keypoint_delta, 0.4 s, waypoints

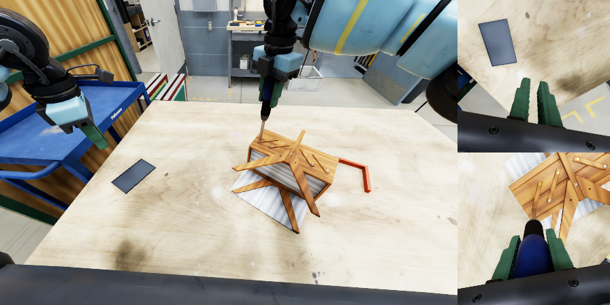R 113 222 406, 1 100 0, 59 0 -80, 34. L -318 264 276, 0 100 0, 60 0 -80, 12. Base. Head 3 48. Camera 546, 0 74 67, 100 0 0

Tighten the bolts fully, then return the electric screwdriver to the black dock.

R499500499507500491495500507 L500500500
